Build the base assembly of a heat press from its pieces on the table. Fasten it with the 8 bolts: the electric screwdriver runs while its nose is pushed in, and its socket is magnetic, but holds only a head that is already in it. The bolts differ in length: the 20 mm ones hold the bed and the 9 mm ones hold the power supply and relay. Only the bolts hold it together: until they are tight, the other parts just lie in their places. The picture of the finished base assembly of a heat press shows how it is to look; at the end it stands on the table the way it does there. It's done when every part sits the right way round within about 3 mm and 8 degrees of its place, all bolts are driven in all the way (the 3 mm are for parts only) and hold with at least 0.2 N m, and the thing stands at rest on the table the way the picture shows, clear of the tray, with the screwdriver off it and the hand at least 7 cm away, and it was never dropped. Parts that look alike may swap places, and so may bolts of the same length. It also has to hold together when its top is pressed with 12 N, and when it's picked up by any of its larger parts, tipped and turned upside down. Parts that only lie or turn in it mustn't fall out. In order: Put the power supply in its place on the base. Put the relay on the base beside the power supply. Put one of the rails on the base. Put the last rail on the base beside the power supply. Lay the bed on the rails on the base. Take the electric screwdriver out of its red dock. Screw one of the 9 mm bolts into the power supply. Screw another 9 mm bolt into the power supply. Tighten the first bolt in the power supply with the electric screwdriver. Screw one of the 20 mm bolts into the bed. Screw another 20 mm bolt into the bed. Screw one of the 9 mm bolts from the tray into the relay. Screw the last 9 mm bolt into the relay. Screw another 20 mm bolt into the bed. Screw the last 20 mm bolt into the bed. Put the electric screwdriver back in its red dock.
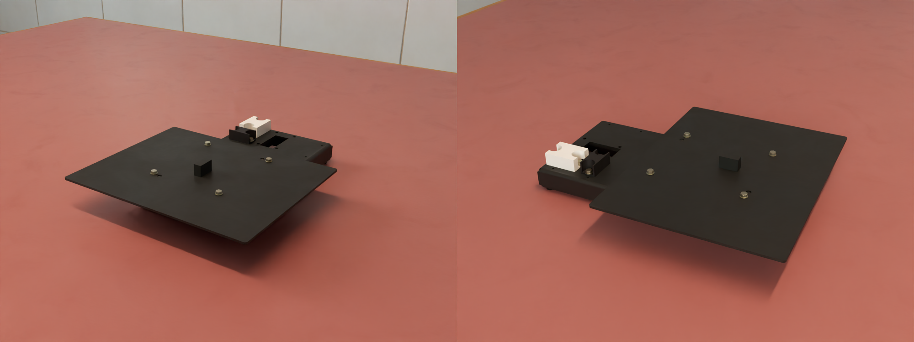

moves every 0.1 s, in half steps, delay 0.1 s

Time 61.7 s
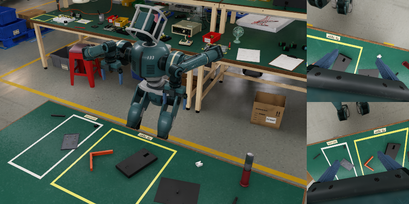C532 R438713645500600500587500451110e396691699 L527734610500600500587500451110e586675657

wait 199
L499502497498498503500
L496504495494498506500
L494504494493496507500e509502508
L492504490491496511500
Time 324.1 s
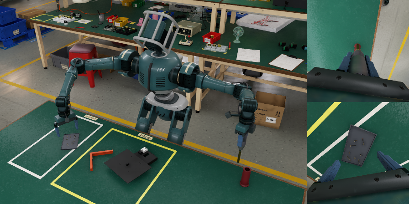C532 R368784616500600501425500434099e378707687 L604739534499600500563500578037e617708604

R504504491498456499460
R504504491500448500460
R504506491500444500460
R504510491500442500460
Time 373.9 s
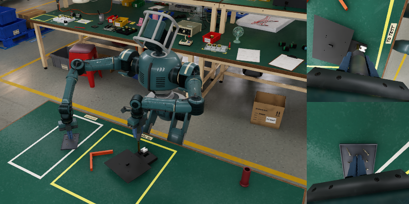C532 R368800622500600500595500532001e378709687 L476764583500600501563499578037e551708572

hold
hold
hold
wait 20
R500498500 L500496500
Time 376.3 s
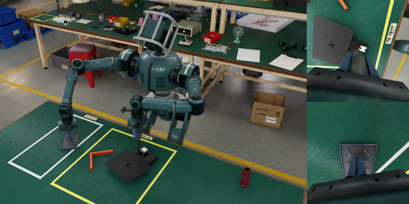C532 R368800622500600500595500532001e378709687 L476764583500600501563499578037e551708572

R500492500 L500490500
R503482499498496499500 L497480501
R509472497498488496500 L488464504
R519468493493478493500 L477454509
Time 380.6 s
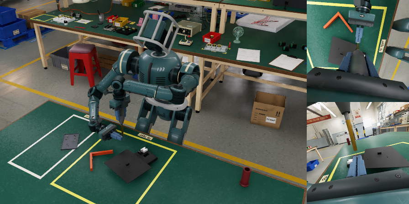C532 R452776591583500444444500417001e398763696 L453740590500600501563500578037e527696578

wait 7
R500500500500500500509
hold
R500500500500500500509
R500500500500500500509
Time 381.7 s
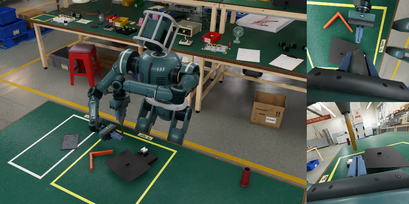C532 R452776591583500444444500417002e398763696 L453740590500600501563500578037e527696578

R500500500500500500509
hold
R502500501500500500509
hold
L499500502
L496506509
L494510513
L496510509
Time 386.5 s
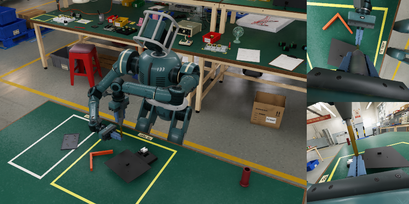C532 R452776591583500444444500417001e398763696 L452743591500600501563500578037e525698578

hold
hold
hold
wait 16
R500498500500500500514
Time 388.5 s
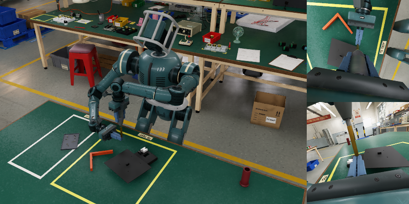C532 R452776591583500444444500417001e398763696 L452744591499600501563500578037e526698578

R500498500500500500513
hold
hold
hold
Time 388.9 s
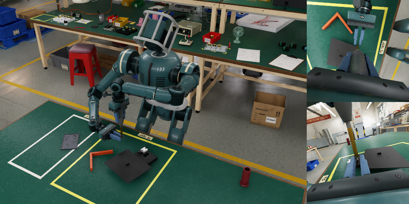C532 R452776591583500444444500417014e398763696 L452744591500600501563499578037e525698578

R498502503
R495502504 L500496500
R485502509499500504500 L507494497
R474500514499498509495 L514494493
R455500521500498522500 L529496485
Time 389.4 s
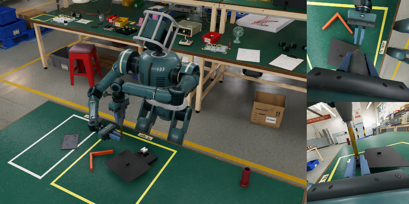C532 R450776592583502444444499417014e397762697 L453744591500600501563500578037e527698578

R437504523500498536500 L544500476
R423506523502494552500 L560506470
R415508523503490562500 L572512466
R406512522504486567500 L579520463
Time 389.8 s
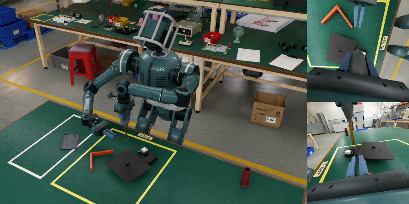C532 R436777597580526446449483416008e387749701 L463745586499600501563500578037e539699574

R405516524506484568500 L576526464
R403520525506480568500 L567530470
R401522526507476567500e477446487 L555532474
R401522526511472564500 L539534480e542512499
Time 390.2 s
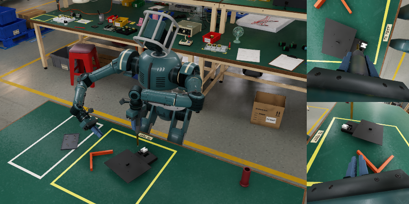C532 R416781602564564457474466410008e381737700 L478751579499600501563500578037e554704572

R401524526514470562500 L524532489
R404526526515468560500 L510524495
R406528527518466557500 L504518498
R406530527522466555500 L500508500
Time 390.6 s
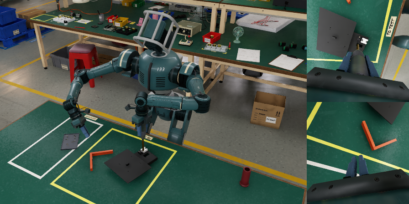C532 R395786607536590476510470405008e379730695 L483757577500600501563500578037e558706572

R410532525522466550500
R424532522520470542500
R441532517519476534500
R462528511513484520500
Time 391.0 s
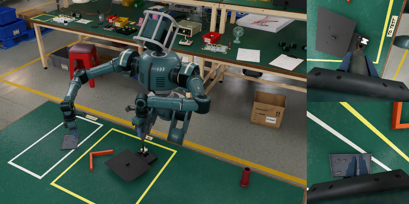C532 R377792612507600495538492408008e380728688 L483758577500600501563500578037e558706572

R481522507508492510500
R493514503502496504500
R500508500 L500498500
hold
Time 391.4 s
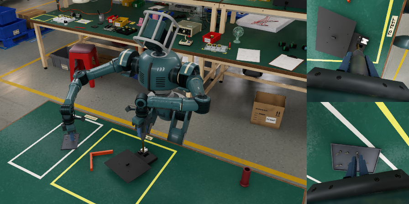C532 R373796613500600500544500410008e381729687 L483758577500600501563500578037e558706572

hold
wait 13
R500502500
R500504500500498500500
R500508500
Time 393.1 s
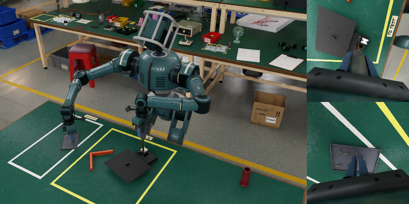C532 R373797613500600500544500410008e381729687 L483758577500600501563500578037e558706572

R500510500500496500500
R500512500
R500512500500498500500
R500510500
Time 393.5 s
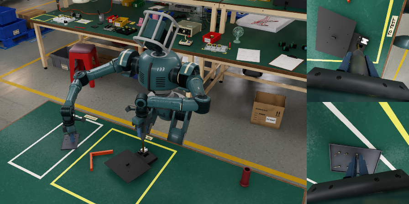C532 R373799613500600500546500411008e381730686 L483758577500600501563500578037e558706572

R500506500
R500504500
hold
R498502499
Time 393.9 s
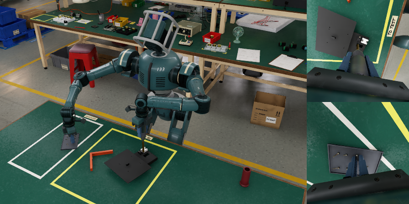C532 R373800613500600500546500411008e381730686 L483758577500600501563500578037e558706572

R498502499
R500500500
hold
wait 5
R500500500500498500492
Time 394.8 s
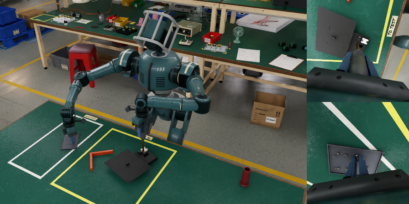C532 R373800613500600500546500411008e381730686 L483758577500600501563500578037e558706572

hold
hold
hold
hold
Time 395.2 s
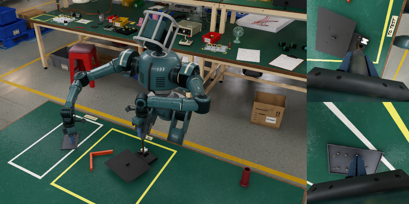C532 R373800613500600500547500412001e381730686 L483758577500600501563500578037e558706572

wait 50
L499498502
L495500504
L491502506
L490504505
L490504505
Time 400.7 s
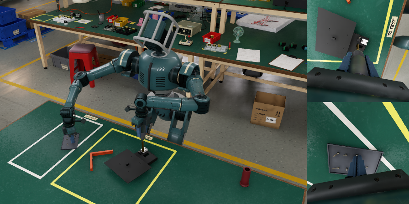C532 R373800613500600500547500412001e381730686 L482759578500600501563500578037e556706572

L492504505
L495504504
L496504502
L497504501
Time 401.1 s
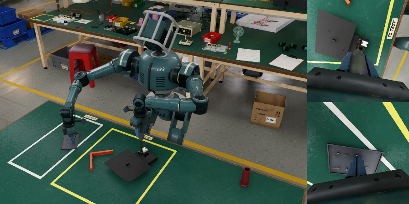C532 R373800613500600500547500412001e381730686 L480760578500600501563500578037e555707572

hold
hold
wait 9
L502500501
L502502501
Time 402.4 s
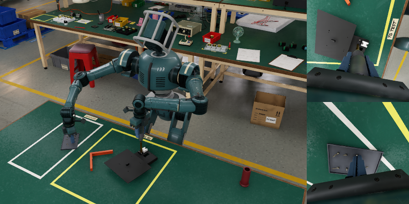C532 R373800613500600500547500412001e381730686 L480761578500600501563500578037e555707572

L500504500
L500504500
L500504500
L500504500
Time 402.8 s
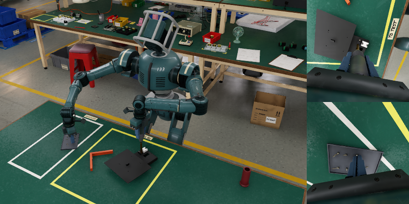C532 R373800613500600500547500412001e381730686 L480762578500600501563500578037e555708572

L500502500
L500498500
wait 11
L500494500
hold
L497494501
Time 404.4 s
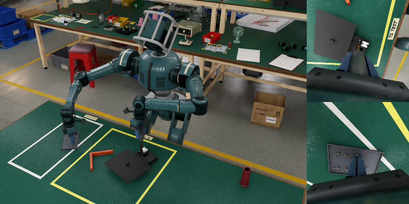C532 R373800613500600500547500412001e381730686 L480762578500600501563500578037e555708572

L497498501
L499502502
L500504500
L502504501
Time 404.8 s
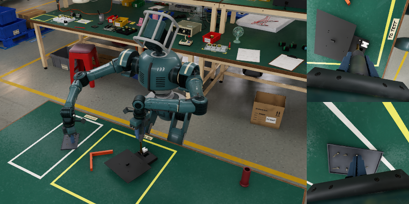C532 R373800613500600500547500412001e381730686 L480762578500600501563500578037e555708572

L503502499
L503502502
L502502501
L502502501
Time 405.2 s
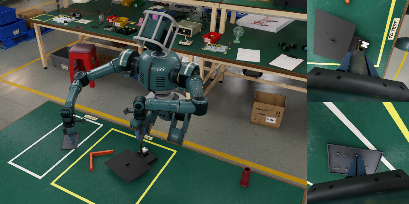C532 R373800613500600500547500412001e381730686 L480763579500600501563500578037e555709572

L500504500
L500504500
L500498500
hold
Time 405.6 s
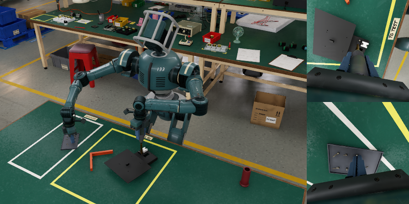C532 R373800613500600500547500412001e381730686 L480763579500600501563500578037e555709572

hold
hold
hold
hold
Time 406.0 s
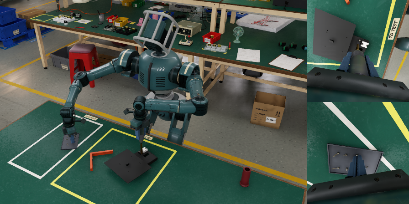C532 R373800613500600500547500412001e381730686 L480763579500600501563500578037e555709572

hold
hold
hold
L500500500
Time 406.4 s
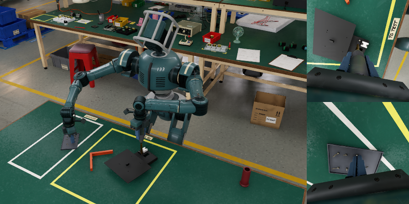C532 R373800613500600500547500412001e381730686 L480763579500600501563500578037e555709572

L500506500
L500510500
L500512500
hold
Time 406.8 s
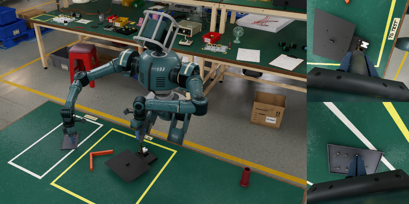C532 R373800613500600500547500412001e381730686 L480764579500600501563500578037e555709572

hold
hold
L502508501
L502510501
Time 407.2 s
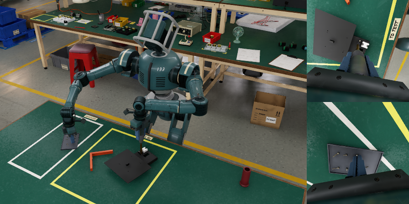C532 R373800613500600500547500412001e381730686 L480764579500600501563500578037e555709572

hold
hold
hold
L503510499
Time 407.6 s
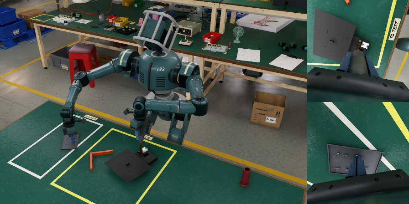C532 R373800613500600500547500412001e381730686 L480764579499600501563500578037e555709572

hold
hold
hold
L500510500
